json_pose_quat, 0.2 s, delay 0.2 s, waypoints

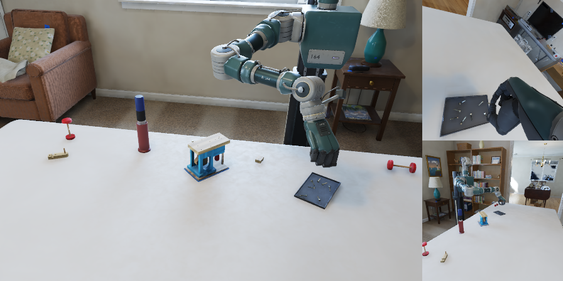R 608 -32 114, -12 0 -99, 87 47 -10, 0, tips 17 39 106, 19 52 108, 6 44 71, -10 41 63, -21 39 57. Base. Camera 1442 -235 662, -85 -12 -51, -15 99 1
{"arm": {"position": [0.608, -0.032, 0.114], "rotation": [0.051, -0.512, -0.857, 0.030], "gripper": 0.000, "thumb": [0.017, 0.039, 0.106], "index": [0.019, 0.052, 0.108], "middle": [0.006, 0.044, 0.071], "ring": [-0.010, 0.041, 0.063], "little": [-0.021, 0.039, 0.057]}, "base": [0.000, 0.000, 0.000]}

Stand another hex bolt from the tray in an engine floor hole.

{"arm": {"position": [0.608, -0.014, 0.039], "rotation": [0.049, -0.510, -0.858, 0.030], "gripper": 0.001, "thumb": [0.018, 0.040, 0.106], "index": [0.019, 0.051, 0.108]}}
